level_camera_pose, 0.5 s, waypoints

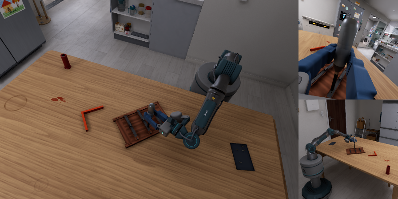R 68 710 484, -77 1 64, 64 1 77, 29. Base. Camera 887, 7 79 61, 100 -9 0
R517678371423501564564501577029 B500500500

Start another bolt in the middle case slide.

R517678371423501564564501577000
